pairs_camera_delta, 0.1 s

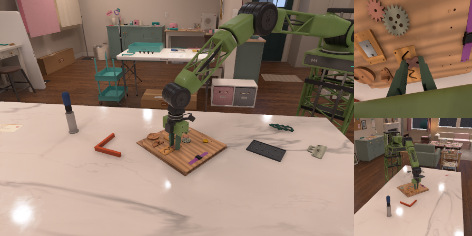R -10 130 1002, -3 90 44, 70 33 -64, 26. Base. Camera 593, 0 -89 -45

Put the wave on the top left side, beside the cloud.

rotation rx=+0.1 ry=+0.0 rz=+0.0 grip=+14
